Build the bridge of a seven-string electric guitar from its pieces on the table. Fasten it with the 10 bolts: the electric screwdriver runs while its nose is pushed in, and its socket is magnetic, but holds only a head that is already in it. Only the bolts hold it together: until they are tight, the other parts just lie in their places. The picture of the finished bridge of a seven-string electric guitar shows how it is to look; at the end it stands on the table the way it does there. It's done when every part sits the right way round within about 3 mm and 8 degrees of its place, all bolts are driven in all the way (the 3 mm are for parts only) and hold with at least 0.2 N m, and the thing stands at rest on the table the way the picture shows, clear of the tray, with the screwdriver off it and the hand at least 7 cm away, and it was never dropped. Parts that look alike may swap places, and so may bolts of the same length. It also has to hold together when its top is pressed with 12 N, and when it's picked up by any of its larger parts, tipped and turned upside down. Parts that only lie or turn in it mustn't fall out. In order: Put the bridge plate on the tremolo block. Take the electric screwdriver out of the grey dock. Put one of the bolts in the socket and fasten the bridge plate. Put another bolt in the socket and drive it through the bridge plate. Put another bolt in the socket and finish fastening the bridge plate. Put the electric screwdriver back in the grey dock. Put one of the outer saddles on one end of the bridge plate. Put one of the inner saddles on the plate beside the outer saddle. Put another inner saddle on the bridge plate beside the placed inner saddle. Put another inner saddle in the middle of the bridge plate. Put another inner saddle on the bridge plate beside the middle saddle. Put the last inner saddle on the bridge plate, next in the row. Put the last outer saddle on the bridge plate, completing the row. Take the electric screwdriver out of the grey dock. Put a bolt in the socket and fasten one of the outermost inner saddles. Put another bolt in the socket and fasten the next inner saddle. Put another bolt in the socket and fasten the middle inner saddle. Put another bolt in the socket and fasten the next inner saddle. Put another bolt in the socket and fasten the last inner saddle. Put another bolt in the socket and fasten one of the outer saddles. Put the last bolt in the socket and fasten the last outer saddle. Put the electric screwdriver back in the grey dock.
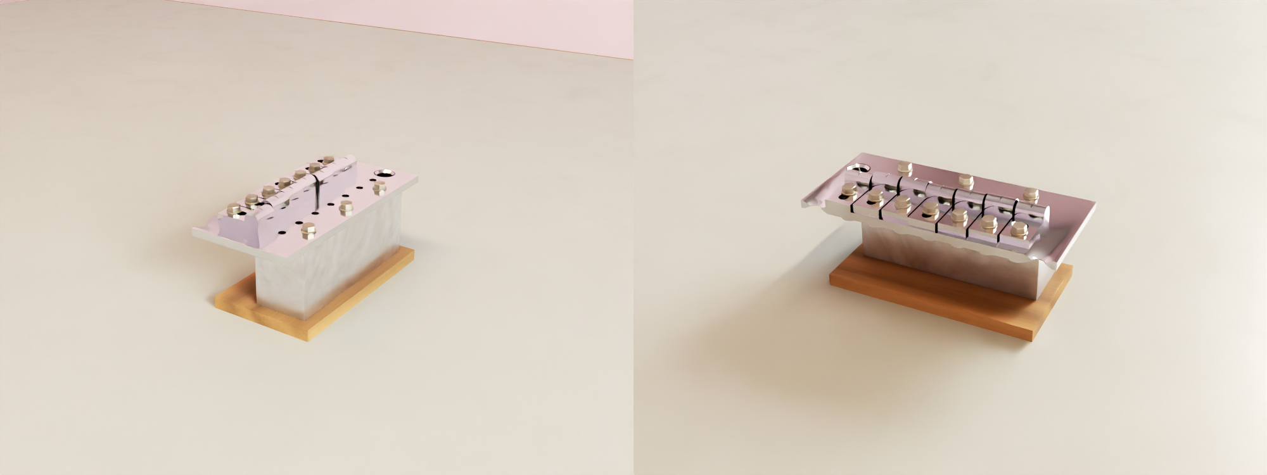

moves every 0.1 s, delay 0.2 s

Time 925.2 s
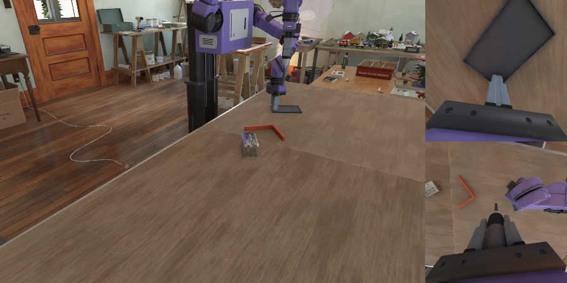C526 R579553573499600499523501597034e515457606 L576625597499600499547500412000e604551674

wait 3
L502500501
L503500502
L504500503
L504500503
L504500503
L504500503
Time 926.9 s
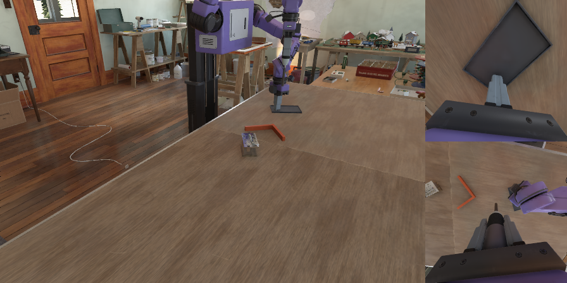C526 R579553573499600499523501597034e515457606 L581625599499600499547500412000e608551678

hold
hold
hold
hold
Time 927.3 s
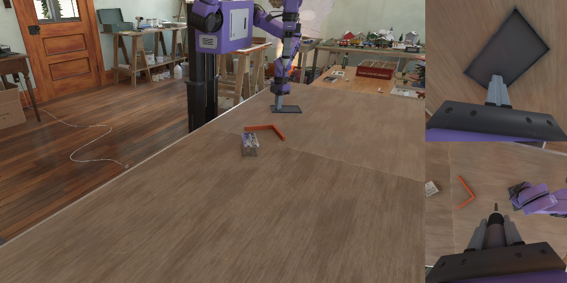C526 R579553573499600499523501597034e515457606 L582625600499600499547500412000e608551678

hold
hold
hold
hold
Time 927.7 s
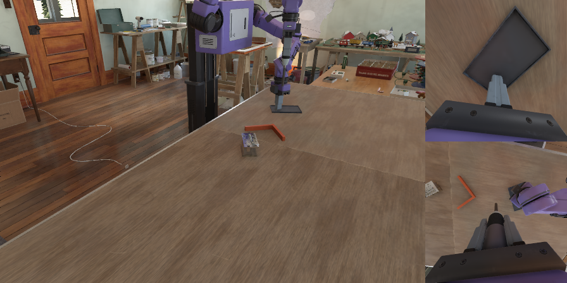C526 R579553573499600499523501597034e515457606 L582625600499600499547500412000e608551678

L499499501
L499493501
L497487500500500500514
L493485496500499501510
L488488492
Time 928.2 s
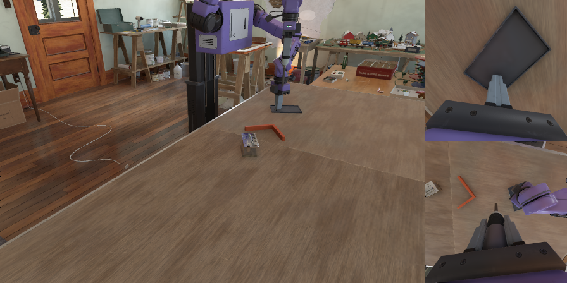C526 R579553573499600499523501597034e515457606 L582625600499600499547500412000e608551678

L487492492
L488495493499500500500
hold
hold
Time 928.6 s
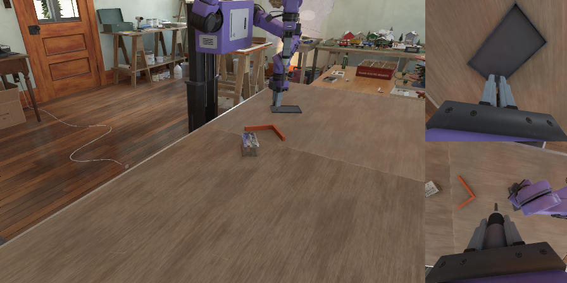C526 R579553573499600499523501597034e515457606 L578620598499600499548500412010e607549675

hold
hold
hold
hold
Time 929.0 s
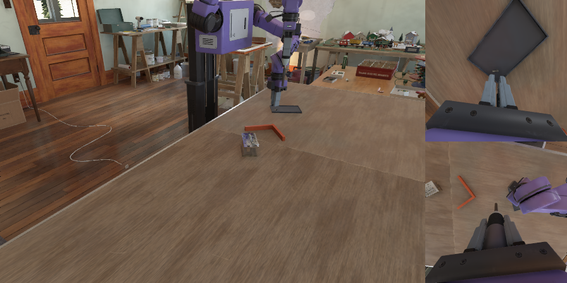C526 R579553573499600499523501597034e515457606 L577620597499600498548499412010e607549675

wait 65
L500500501500502501500
L499498501501508504500
L499497502501514507500
L499496502501518509500
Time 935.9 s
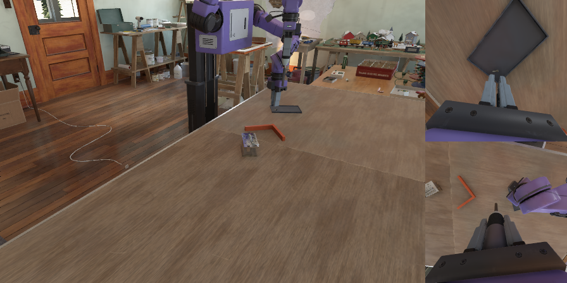C526 R579553573499600499523501597034e515457606 L577620597498600499547500411010e607549675

L500496503501519510500
L499496503501520510500
L499495503501519510500
L499496503501519510500
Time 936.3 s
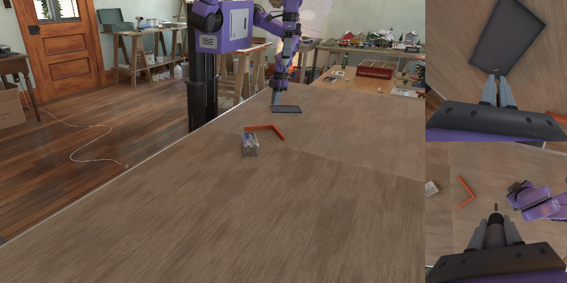C526 R579553573499600499523501597034e515457606 L576618598487599502526505403010e608548676

L499495503501519510500
L500495503501519510500
L500495503501519510500
L500496504501519510500
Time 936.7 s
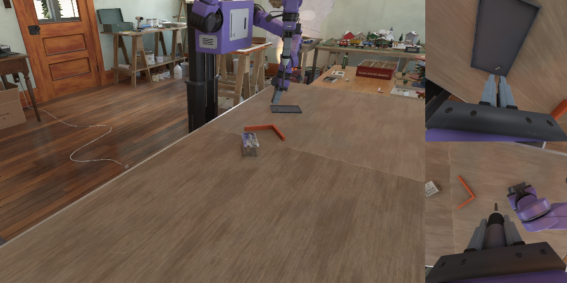C526 R579553573499600499523501597034e515457606 L576617599477597507504508400010e608547676

L500496504501519510500
L500497504501519510500
L500499504501520510500
L499501503501520510500
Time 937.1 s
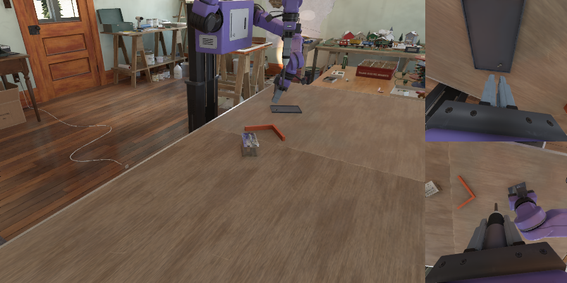C526 R579553573499600499523501597034e515457606 L576615600466593516475508403010e606546673

L499502503501519510500
L499503502501519510500
L500505502501517509500
L500508501500512506500
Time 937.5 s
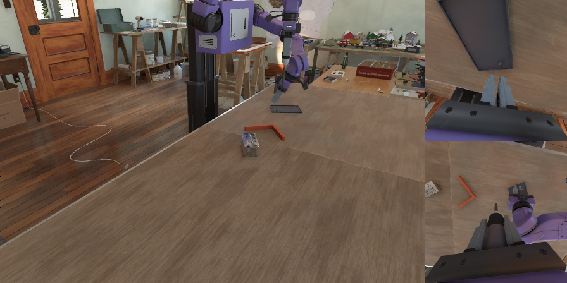C526 R579553573499600499523501597034e515457606 L576616601460588527452504413010e601545668

L500510501500507503500
L500508501
hold
L500500500500500500500
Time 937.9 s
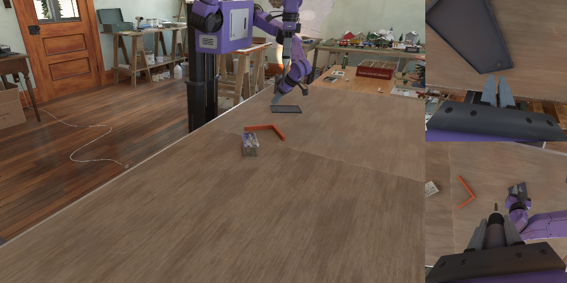C526 R579553573499600499523501597034e515457606 L576618602458584533440501420010e596546664

hold
hold
hold
hold
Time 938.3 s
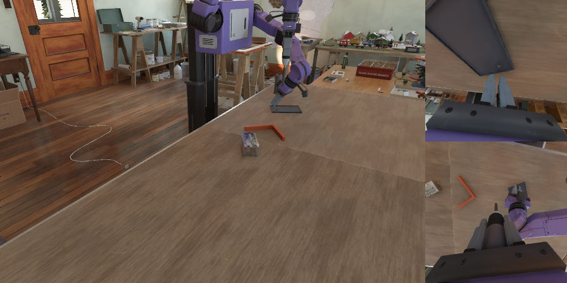C526 R579553573499600499523501597034e515457606 L576619602457584533439501421010e595547664

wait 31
L500501501500501500500
L500503501500502500500
L500505501500502500500
L500505501500503500500
L500506501500503500500
L500506501500503500500
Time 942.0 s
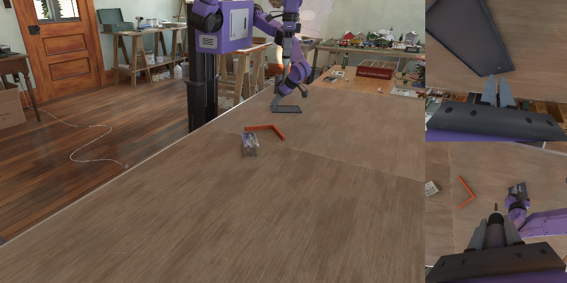C526 R579553573499600499523501597034e515457606 L576620602458584534438501422010e593547663

L500506501
L499505500
L499505500
L500505500
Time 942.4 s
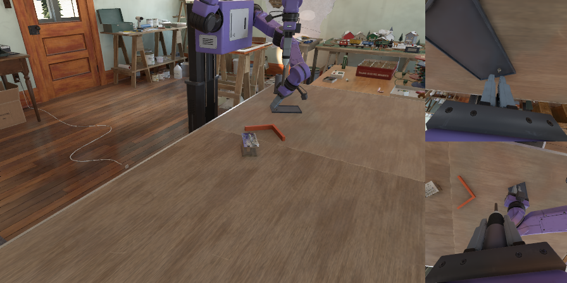C526 R579553573499600499523501597034e515457606 L576622602459584536435501424010e591548662

L500505501
L500504501
L500504501
L500503500
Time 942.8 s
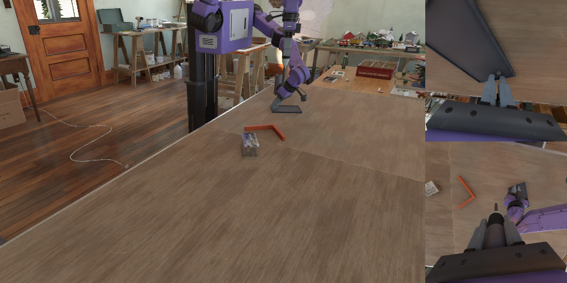C526 R579553573499600499523501597034e515457606 L576624602459584536435501424010e590549662

L500503500
L500500500
hold
hold
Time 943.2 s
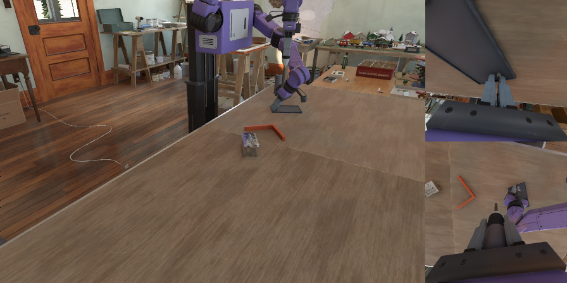C526 R579553574499600499523501597034e515457606 L576625602459584535435501424010e589549661

hold
hold
hold
hold
hold
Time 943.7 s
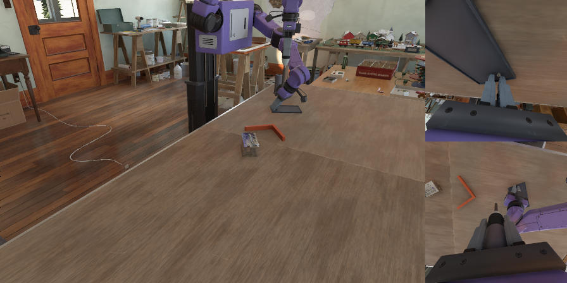C526 R579553573499600499523501597034e515457606 L576625602459584536435501424010e589549661

L499499500500501500503
L499499500500501500503
L499499500500500500496
hold
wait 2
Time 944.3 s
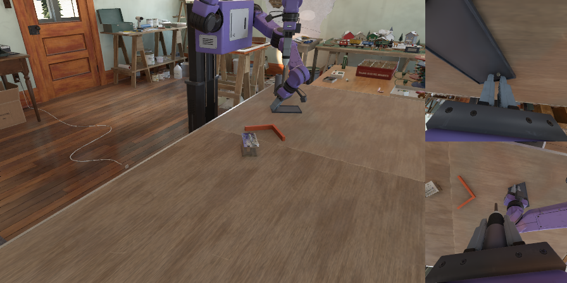C526 R579553573499600499523501597034e515457606 L576625602459584536435501424004e589549661

L501500500497500497500
L503501499494500493500
L506501499490500489500
L506501498488500488500
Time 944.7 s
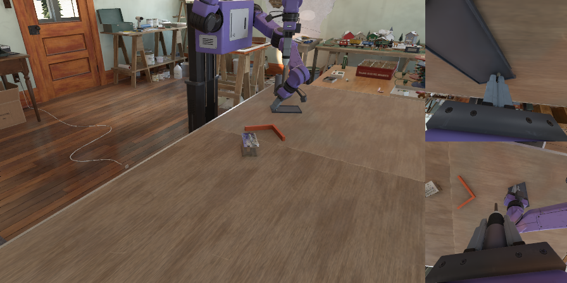C526 R579553573499600499523501597034e515457606 L576625602461586534435501424005e593549663

L507501498488500487500
L506501498488500487500
L505501498488500487500
L504502498488500487500
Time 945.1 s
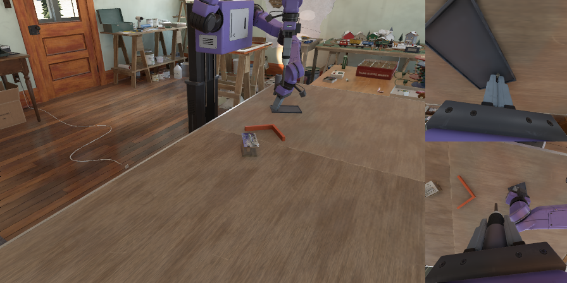C526 R579553573499600499523501597034e515457606 L578626602475594522435500424005e602547670

L503502499489500487500
L501502500489500487500
L500502501490500490500
L499502501494500494500
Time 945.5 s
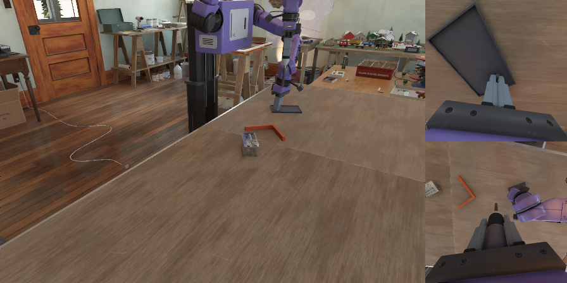C526 R579553573499600499523501597034e515457606 L579626601492599507435500424005e607546674

hold
hold
hold
L499500500500500500495
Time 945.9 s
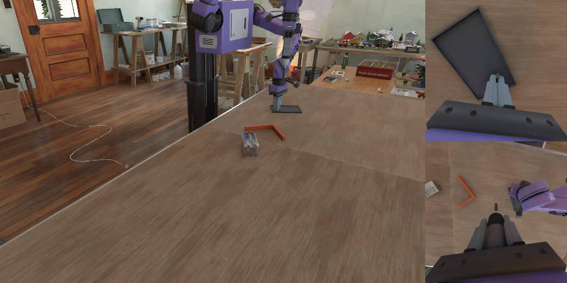C526 R579553573499600499523501597034e515457606 L579627602499600500435500424005e609545676

hold
hold
hold
hold
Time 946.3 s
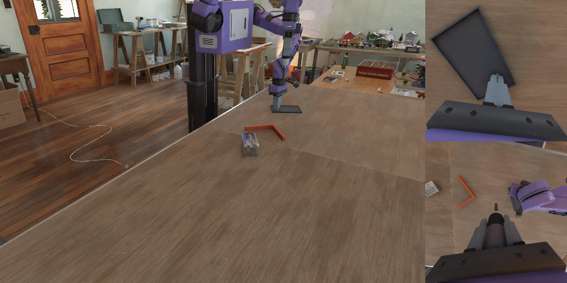C526 R579553573499600499523501597034e515457606 L579627601499600500435500424002e609545676

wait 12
L500499500
L501492500498500498500
L502486499496499495500
L503486499492499491500
L504489497488498488500
L503491495486498486500
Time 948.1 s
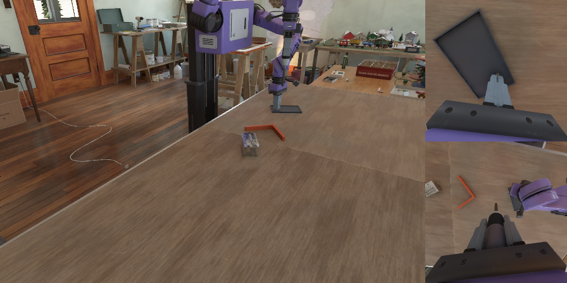C526 R579553573499600499523501597034e515457606 L579625601501600498435499424002e610544676

L503491492484498486500
L503492491484499486500
L502492490483499486500
L502492490483500487500
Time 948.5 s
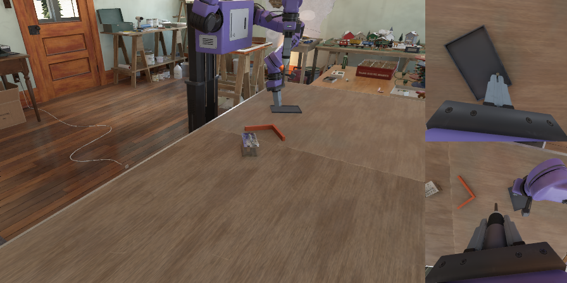C526 R579553573499600499523501597034e515457606 L580621599520596480437497422002e612540678

L502492489482501487500
L502492489482502488500
L501492489482503488500
L500491489482504489500
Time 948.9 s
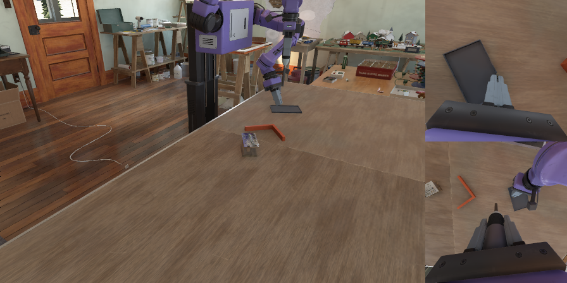C526 R579553573499600499523501597034e515457606 L581618596535585460436491424002e612539677

L500491489482505490500
L499491489482507490500
L500491489482508490500
L499491489482509491500
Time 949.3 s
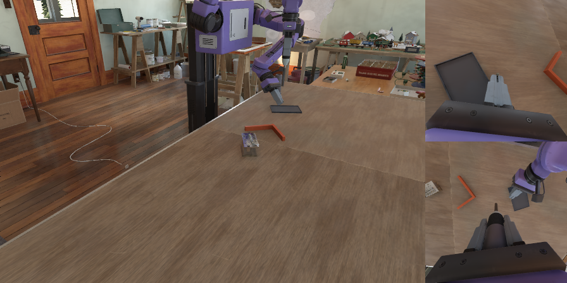C526 R579553573499600499523501597034e515457606 L581616592543568441430483430002e611539676

L499491489483510492500
L498490488484511492500
L498490488484512492500
L496491488485514492500
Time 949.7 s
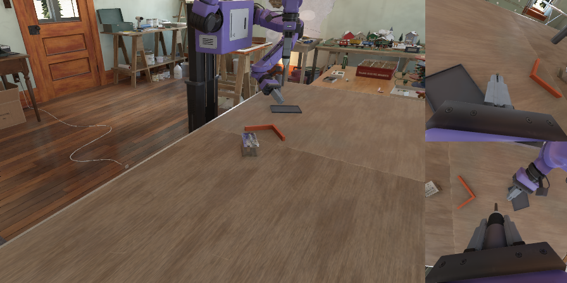C526 R579553573499600499523501597034e515457606 L581613588542548423421478443002e611541677

L496491488486515493500
L496491489487516493500
L496491490488517493500
L496491490490518493500
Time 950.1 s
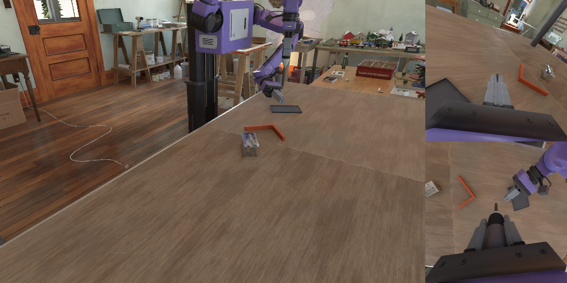C526 R579553573499600499523501597034e515457606 L580610584531529409410477462002e612542678

L495491490491518493500
L494492490493519493500
L493493490494519492500
L494494491496520492500
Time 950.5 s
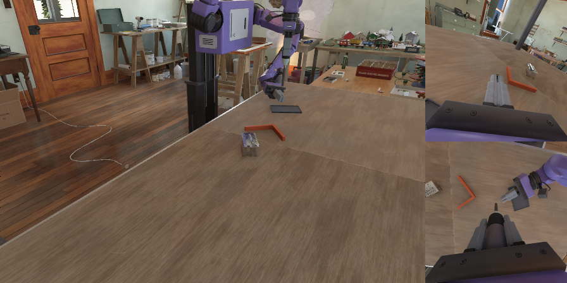C526 R579553573499600499523501597034e515457606 L579607580512515402403482486002e613542680

L495494491498519492500
L495494491500519491500
L495495492501517491500
L497497494501512494500
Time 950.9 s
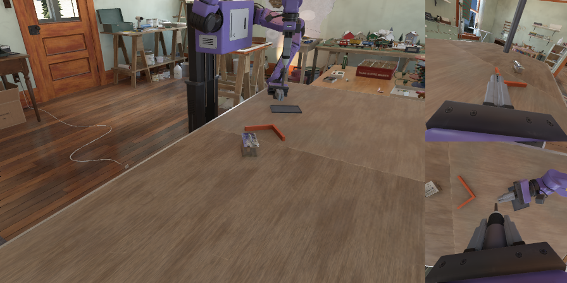C526 R579553573499600499523501597034e515457606 L577605577489510401401492511002e613538679

L499499498500505497500
L499499500
hold
hold
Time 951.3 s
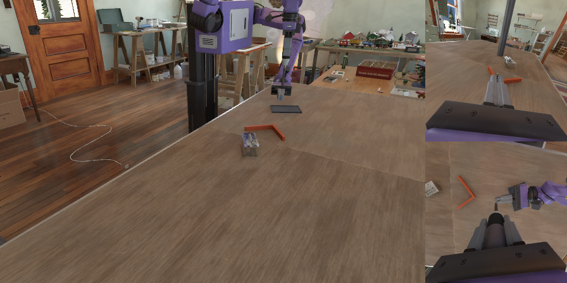C526 R579553573499600499523501597034e515457606 L576604575476512404403499524002e613535677

hold
hold
L500500500500500500509
hold
hold
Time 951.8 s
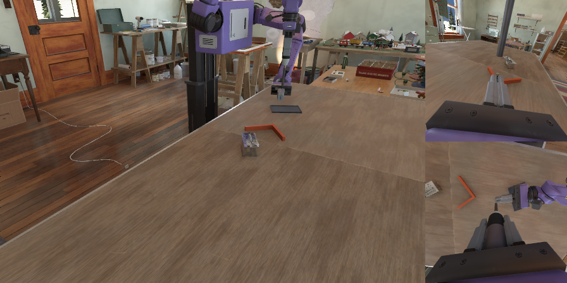C526 R579553573499600499523501597034e515457606 L576604575477512403403499523002e613535677

hold
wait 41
R499501501
R499508501
R498515501
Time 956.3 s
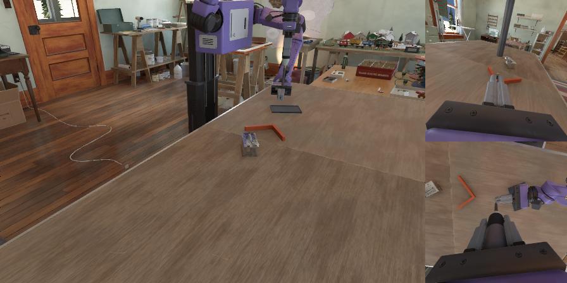C526 R579553573499600499523501597034e515457606 L576604575477512403403499523002e613535677

R498519500
R499518500
R499513500
R499508500
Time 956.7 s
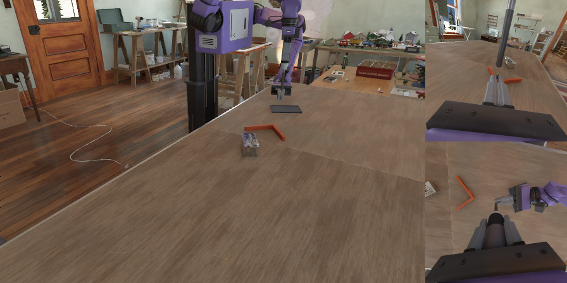C526 R578560573499600499523501597034e517458605 L576604575477512403403499523002e613535677

R499504500
R499503500
R499504500
R500506500 L500498500
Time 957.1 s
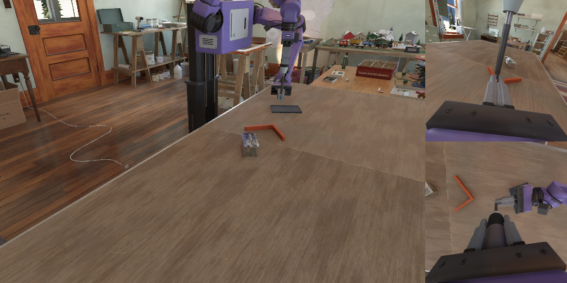C526 R578562573499600499523501597034e518459604 L576604575477512404403499523003e613535677

R500506500
R500506500
hold
hold
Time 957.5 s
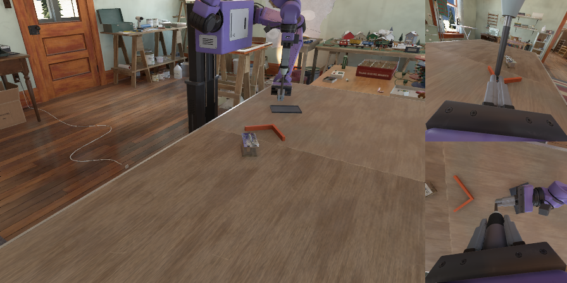C526 R578564573499600499523501597034e519459604 L576604575477513404403499523003e613535677

hold
R500501501
R500498501
R500496501 L499498500499500500509
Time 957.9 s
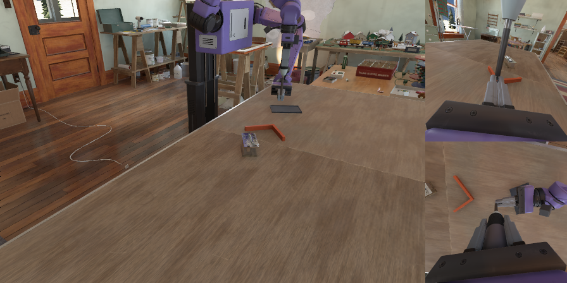C526 R578564573498600499522501597034e520460604 L576604575477513404403499523003e613535677

L499498500
R500499501
hold
hold
L500499501
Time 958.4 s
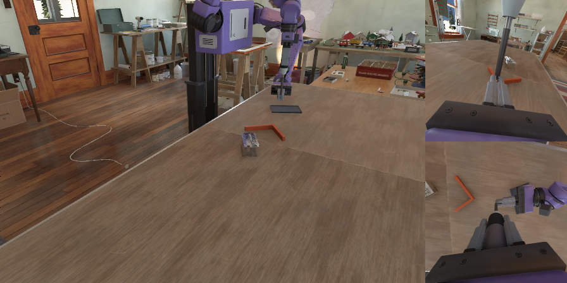C526 R578563573498600499523502597034e519459604 L576604575477512404403499523003e613535677

hold
hold
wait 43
L500499500500500500514
hold
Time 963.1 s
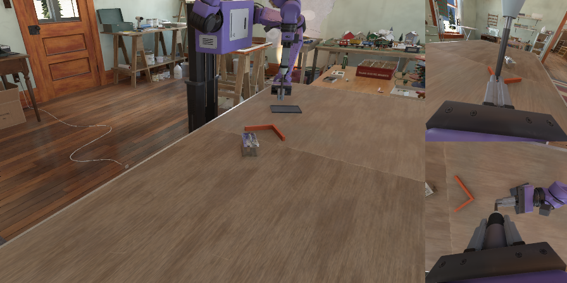C526 R578563573498600499523502597034e519459604 L576604575477512404403499523003e613535677

hold
hold
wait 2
R499496499 L500498505
R498491497501498500500 L502493513501501499500
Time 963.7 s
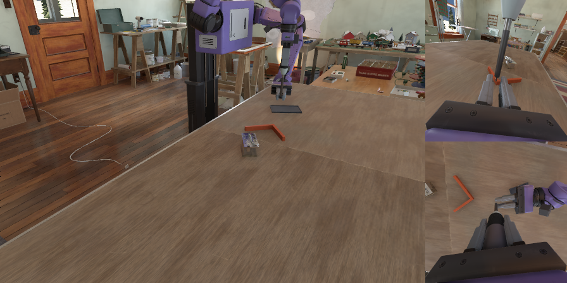C526 R578564573499600499523501597034e519459604 L576604575477512404403499523017e613535677

R494490490502496499500 L502490525504503496500
R490493480503493498500 L500489535509506493500
R485499469503492498500 L495491542513508490500
R483503462504491497500 L492493545515509488500
